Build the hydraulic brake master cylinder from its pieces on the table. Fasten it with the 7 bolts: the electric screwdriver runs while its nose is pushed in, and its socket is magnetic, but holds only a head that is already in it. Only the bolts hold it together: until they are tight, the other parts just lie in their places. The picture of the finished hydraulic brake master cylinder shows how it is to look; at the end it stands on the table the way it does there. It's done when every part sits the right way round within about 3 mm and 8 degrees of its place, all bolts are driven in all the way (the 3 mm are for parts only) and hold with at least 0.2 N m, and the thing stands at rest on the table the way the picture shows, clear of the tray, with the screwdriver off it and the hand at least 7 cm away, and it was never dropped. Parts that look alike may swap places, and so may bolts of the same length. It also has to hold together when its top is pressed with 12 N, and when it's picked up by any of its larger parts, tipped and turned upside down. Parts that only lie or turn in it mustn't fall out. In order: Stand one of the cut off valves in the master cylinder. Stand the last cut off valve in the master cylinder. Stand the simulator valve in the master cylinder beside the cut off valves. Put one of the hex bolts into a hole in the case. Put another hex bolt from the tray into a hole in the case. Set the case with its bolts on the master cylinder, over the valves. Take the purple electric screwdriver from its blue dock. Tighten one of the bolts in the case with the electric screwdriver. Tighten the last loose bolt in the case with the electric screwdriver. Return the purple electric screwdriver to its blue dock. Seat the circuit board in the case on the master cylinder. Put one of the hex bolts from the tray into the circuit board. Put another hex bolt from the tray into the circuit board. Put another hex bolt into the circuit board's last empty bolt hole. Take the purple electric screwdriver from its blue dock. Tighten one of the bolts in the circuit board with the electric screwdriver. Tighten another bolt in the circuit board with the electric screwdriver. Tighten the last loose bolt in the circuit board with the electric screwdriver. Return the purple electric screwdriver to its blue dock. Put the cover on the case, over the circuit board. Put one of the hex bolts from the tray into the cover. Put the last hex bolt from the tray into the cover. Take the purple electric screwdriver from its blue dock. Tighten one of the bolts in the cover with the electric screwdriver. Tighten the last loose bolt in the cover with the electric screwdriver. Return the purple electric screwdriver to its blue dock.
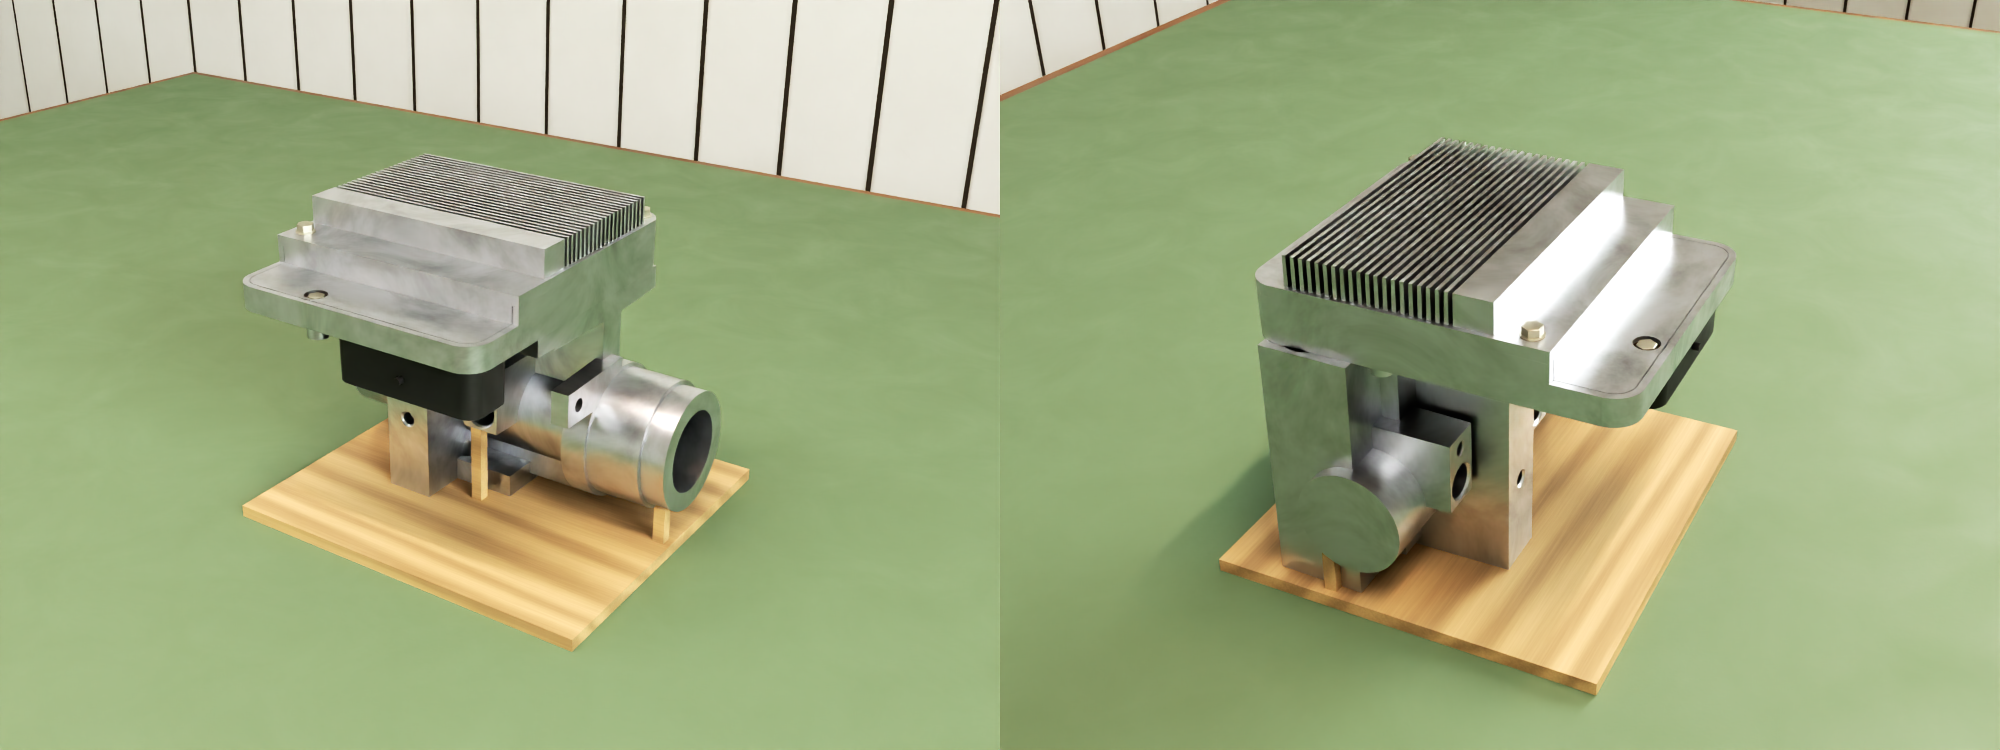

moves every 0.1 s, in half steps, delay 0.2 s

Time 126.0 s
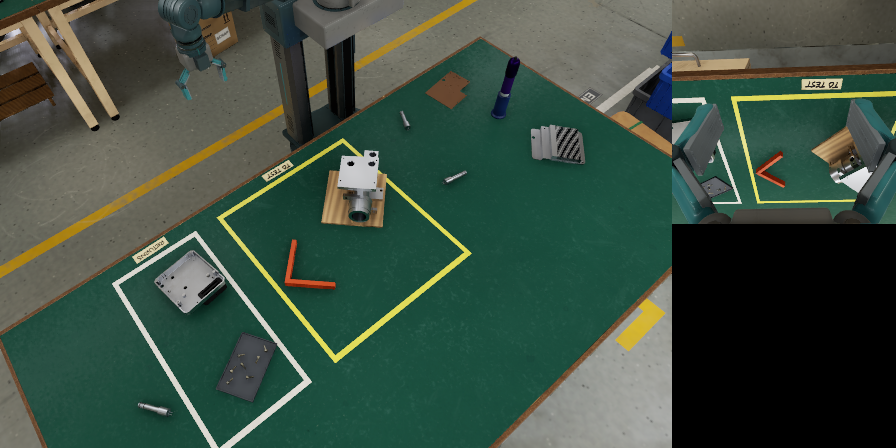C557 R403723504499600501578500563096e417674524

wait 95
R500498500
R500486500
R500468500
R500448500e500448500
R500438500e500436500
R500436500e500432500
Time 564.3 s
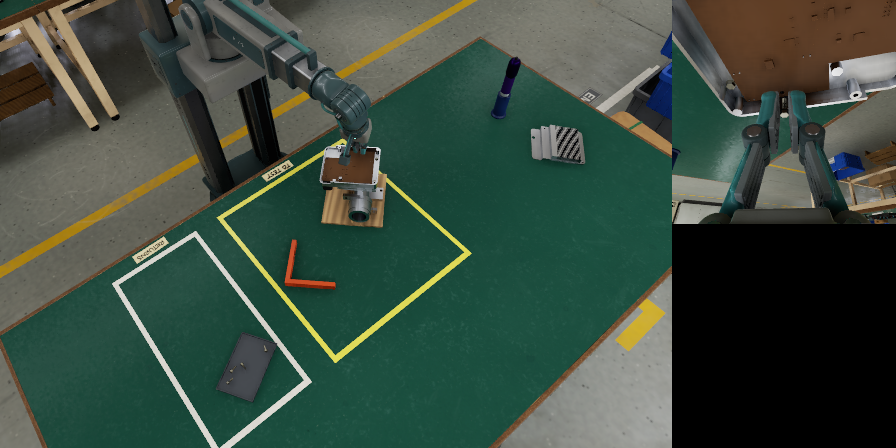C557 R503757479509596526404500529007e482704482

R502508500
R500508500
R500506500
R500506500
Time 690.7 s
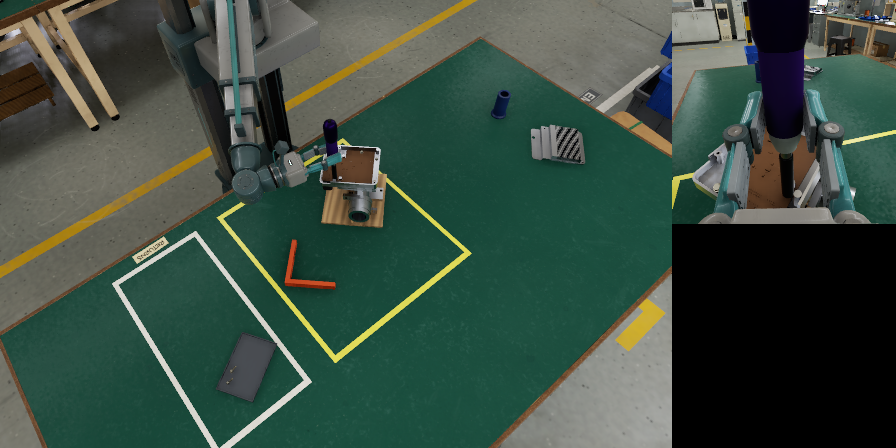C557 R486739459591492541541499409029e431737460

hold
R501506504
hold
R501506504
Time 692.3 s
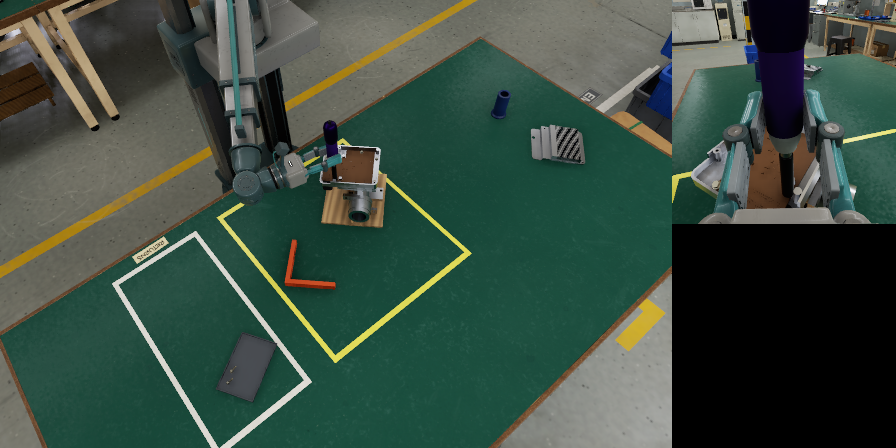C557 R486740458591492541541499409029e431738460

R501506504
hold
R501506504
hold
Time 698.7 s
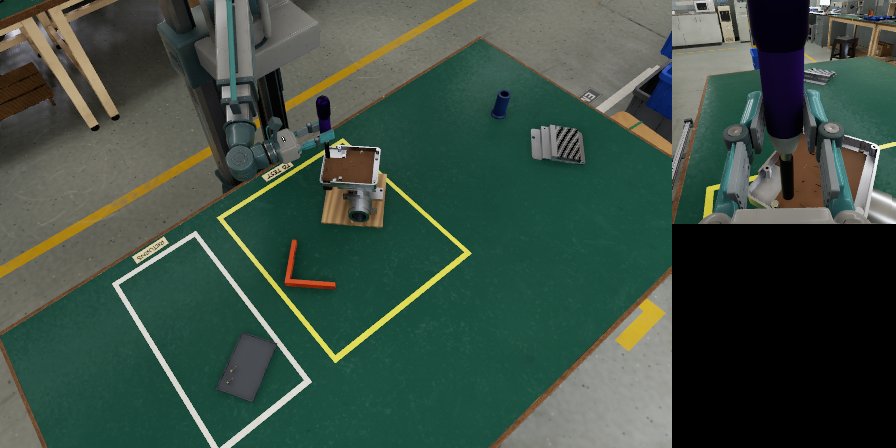C557 R481734474591492541541500409029e427732475

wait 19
R499500504
R499500506
R498502511
R498502511
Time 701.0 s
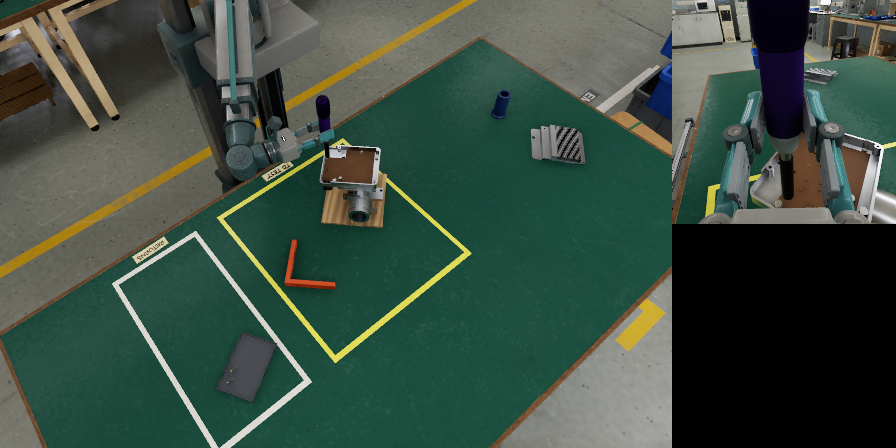C557 R481735474591492541541500409029e427732476

R498504511
R500506508
R499508506
R501510504
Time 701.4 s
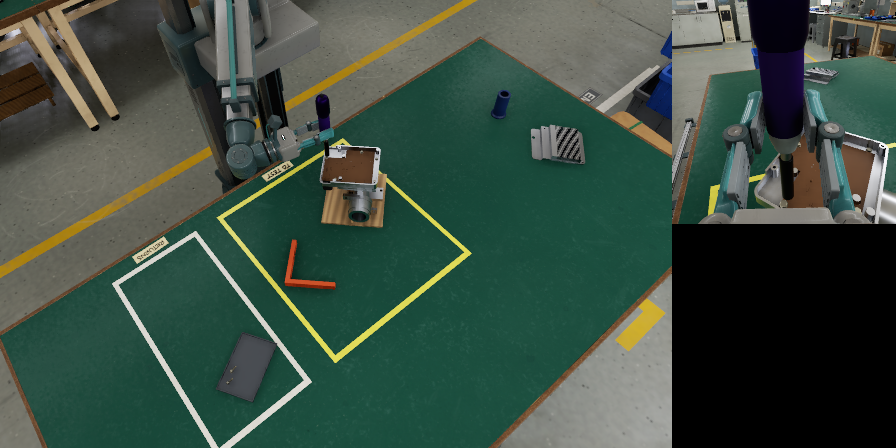C557 R481735476591492541541500409029e427733477

R500510502
R500510500
R498508500
R498506500
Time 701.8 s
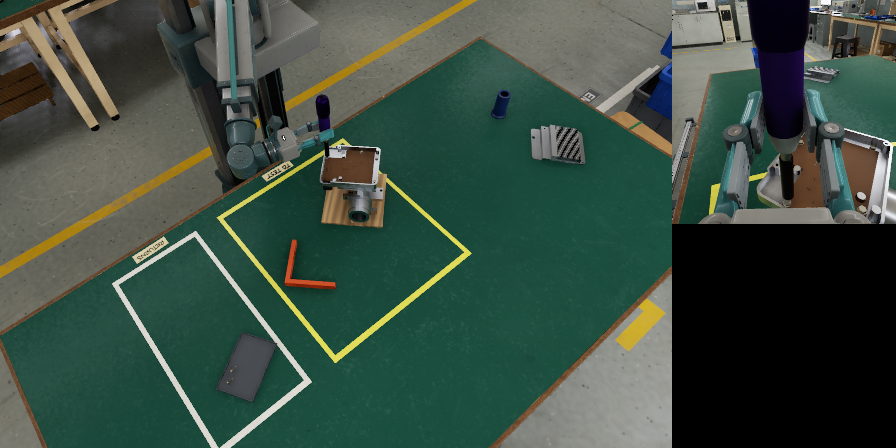C557 R481736477591492541541500409029e427734478

R500498500
hold
hold
hold
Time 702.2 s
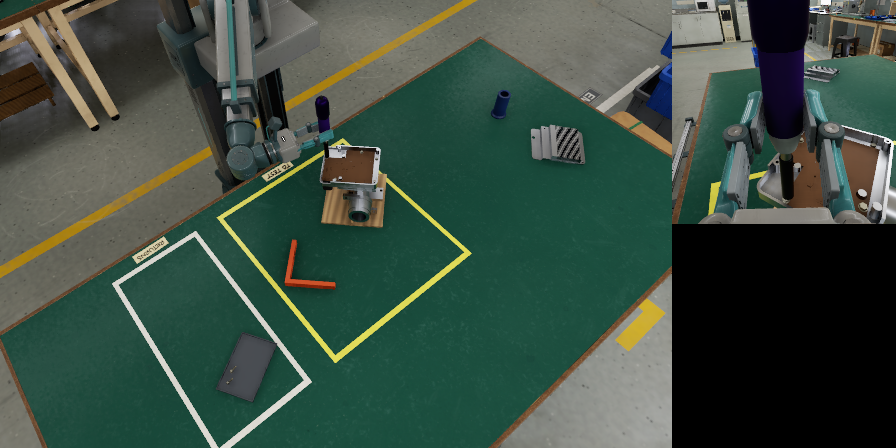C557 R480737477591492541541500409029e427735478

hold
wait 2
R500500500
hold
R500502498
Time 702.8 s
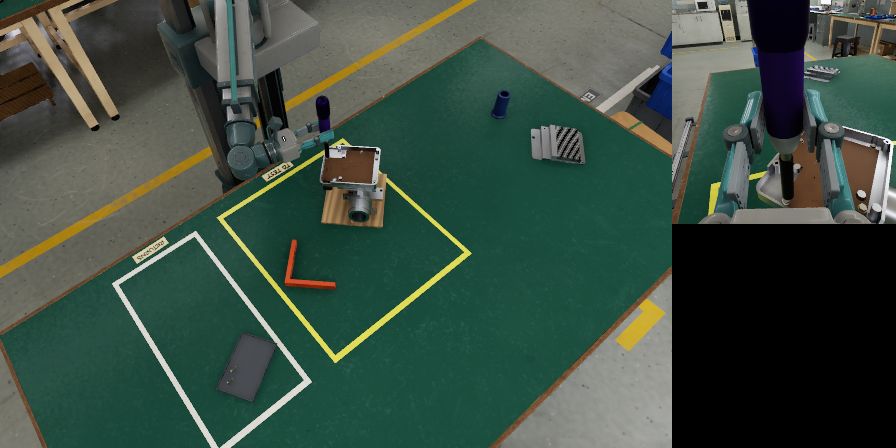C557 R481737477591492541541500409029e427734478

R502502498
R502504498
hold
R502502498
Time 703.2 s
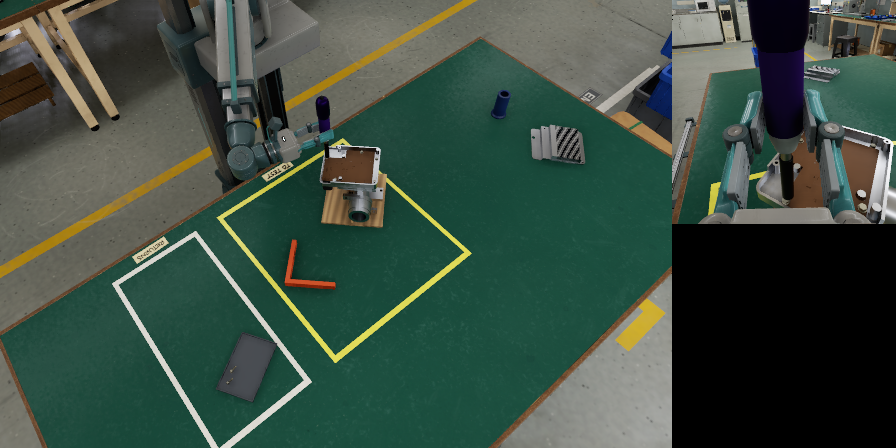C557 R481737477591492541541501409029e427735478

R500500500
hold
R498502502
hold
R498502502
R498502502
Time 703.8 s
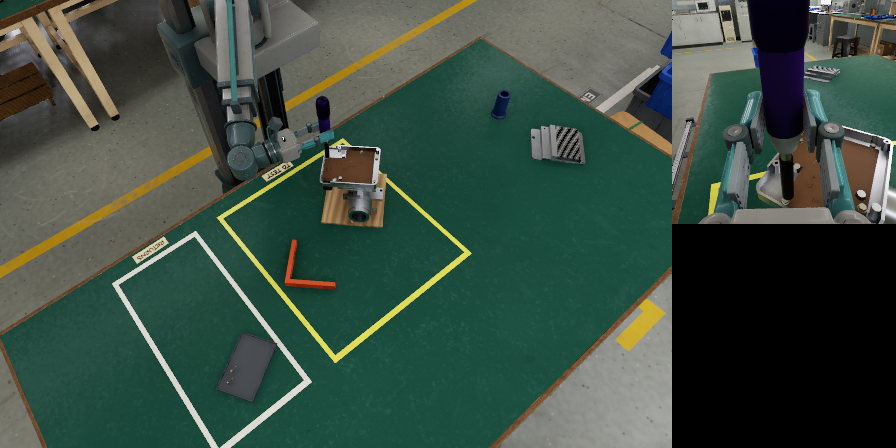C557 R481737477591492541541501409029e427735478

R496500503
R498500502
hold
hold
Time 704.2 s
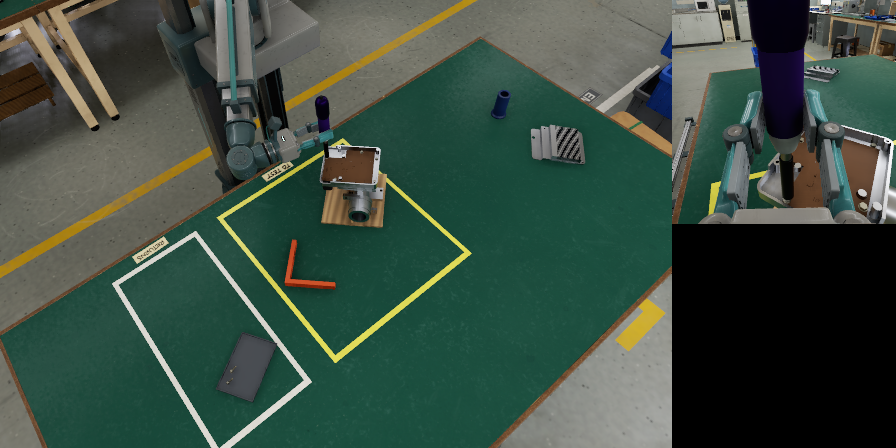C557 R480737477591492541541500409029e427735478

hold
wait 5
R502502500
hold
R502504500
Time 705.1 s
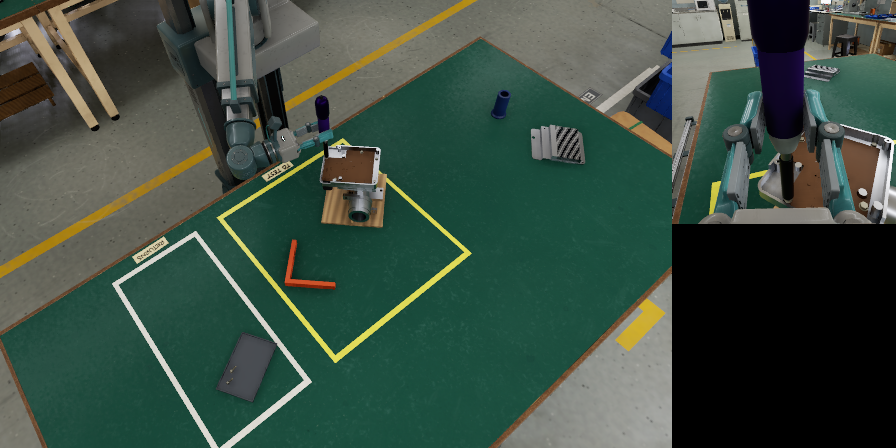C557 R480737477591492541541500409029e427734478

hold
hold
R502502502
R500504502
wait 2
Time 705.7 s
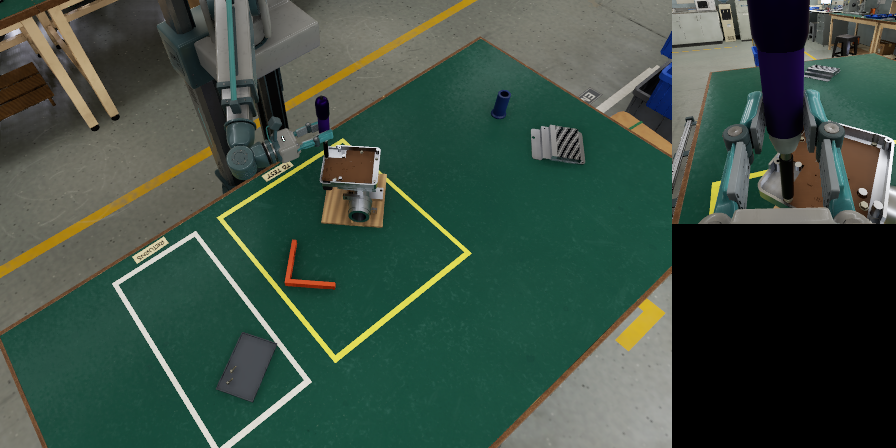C557 R480738477591492541541500409029e427735478

R500502500
R500502498
R502504498
hold
R502504502
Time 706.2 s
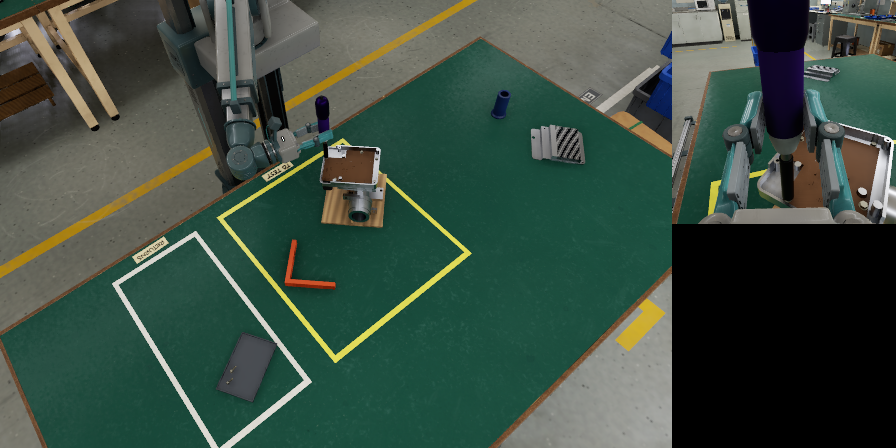C557 R480738477591492541541500409029e427735478

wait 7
R502502498
hold
R502504498
R504504499
hold
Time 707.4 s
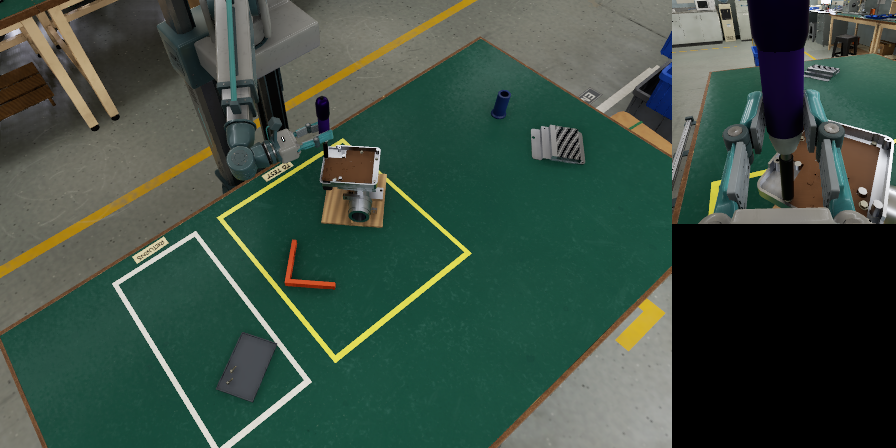C557 R480738477591492541541500409029e427735478

R504504501
R503504504
hold
R501504504
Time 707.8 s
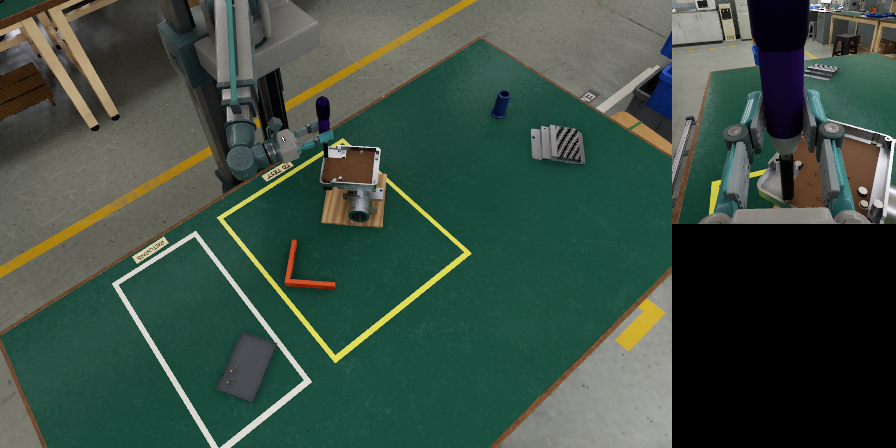C557 R480738477591493541541501409029e427735478

R498502502
R498504500
R496504499
R497504496
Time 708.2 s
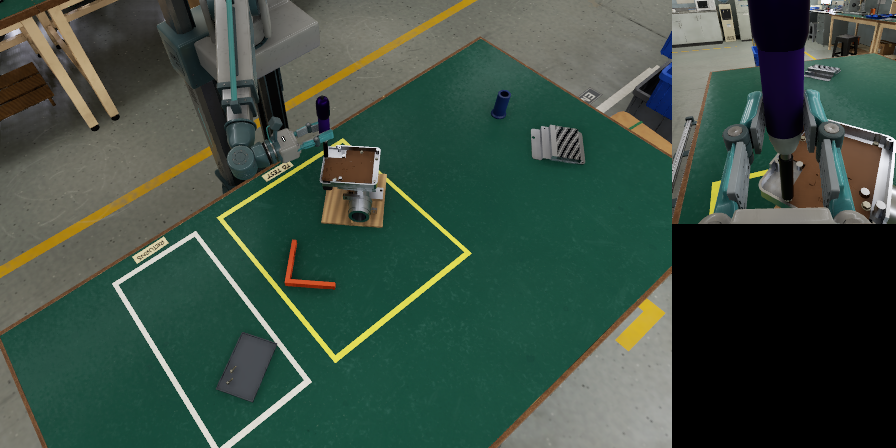C557 R480738478591492541541500409029e427735478

R497504494
R499504494
R501504494
R503504493
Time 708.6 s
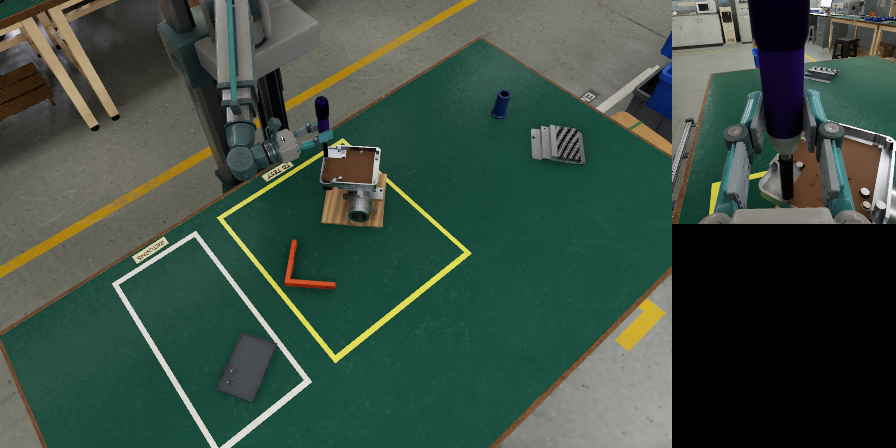C557 R480738477591491541541500409029e427736478

R505504495
R506504497
R506506499
R504504501
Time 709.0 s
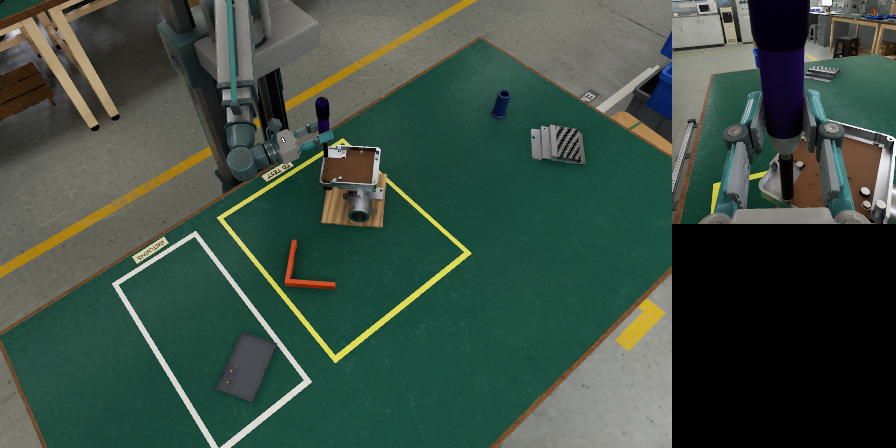C557 R480738477591491541542502409029e427736478

hold
R502504500
R500504498
hold
R500504498
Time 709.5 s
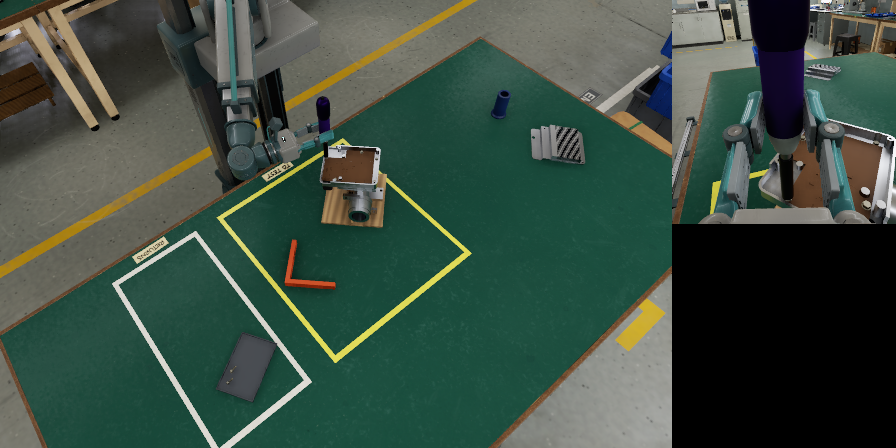C557 R480738477591492541541501409029e427735478

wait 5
R502502498
hold
R501500496
R501502494
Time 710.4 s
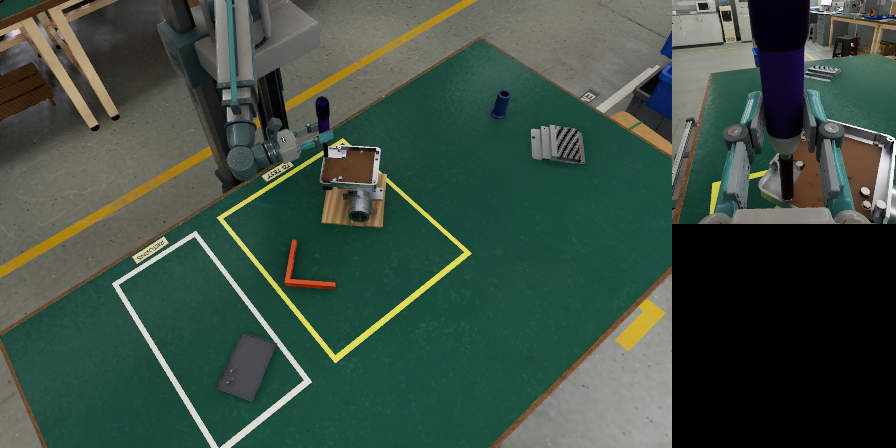C557 R480738477591492541541501409029e427736478

hold
R501502494
hold
hold
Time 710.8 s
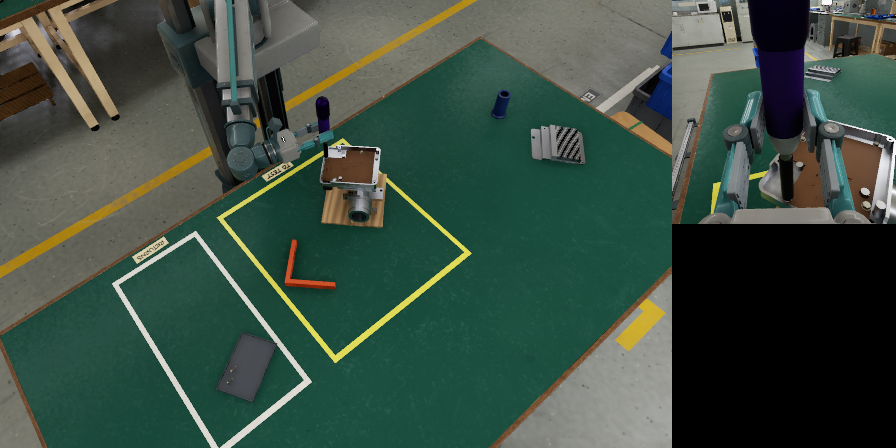C557 R480738477591492541541501409029e427735478

R499502496
R500502498
R500500500
hold
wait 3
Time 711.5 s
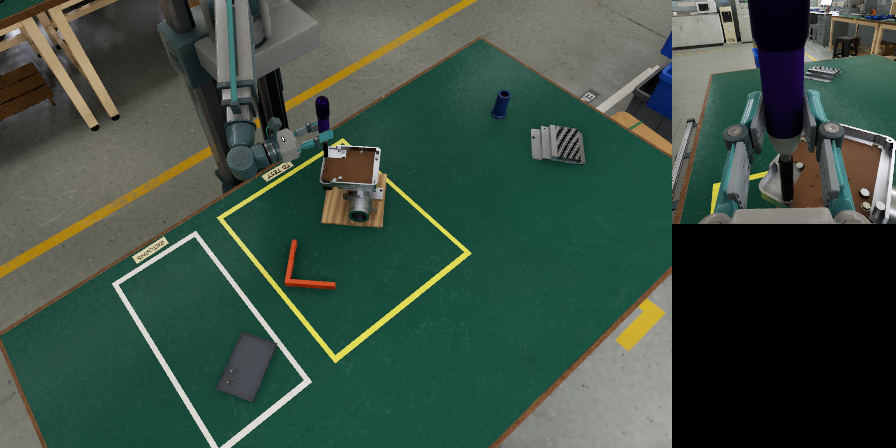C557 R480738477591492541541501409029e427735478

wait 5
R502500498
R502496498
R500490498
R500482500
R501478496
R504476491
